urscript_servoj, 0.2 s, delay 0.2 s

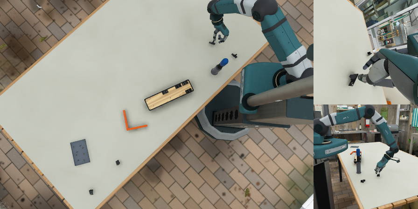R joints -42 67 81 74 144, 363 288 51, -37 14 -92, -34 -94 -1, 10, tips 15 29 125, 15 65 126, 7 43 74. Torso joints 710. Base. Camera -237 626 1386, 11 1 -99, 10 -99 1
servoj([-0.7403, 1.1749, 1.4074, 1.2953, 2.5142])
rq_move(228)
set_thumb([0.015, 0.029, 0.125])
set_index([0.015, 0.065, 0.126])
set_middle([0.007, 0.043, 0.074])
set_torso([0.710])
set_base([0.000, 0.000, 0.0000])

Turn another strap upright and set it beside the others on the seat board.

servoj([-0.7533, 1.2598, 1.3077, 1.3110, 2.5173])
set_thumb([0.015, 0.029, 0.124])
set_index([0.016, 0.065, 0.126])
set_middle([0.007, 0.043, 0.075])
set_base([0.000, 0.000, -0.0001])
